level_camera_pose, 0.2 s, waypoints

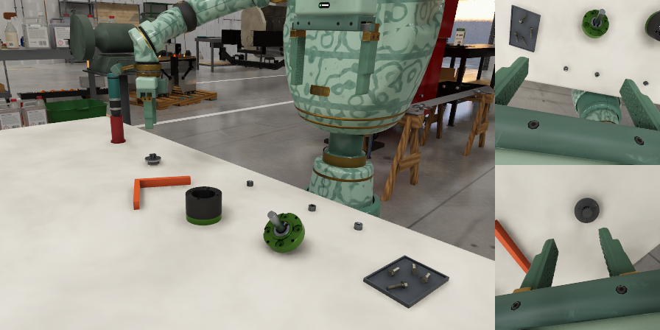R -251 243 1036, 0 100 0, -9 0 100, 50. L 124 73 612, 0 100 0, -69 0 73, 110. Base. Camera 367, 1 33 94, 100 -3 0
R437561509500600500491500600050 L531518403500600500431500573110 B500500500

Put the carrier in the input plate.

R435571512500600500504500600050
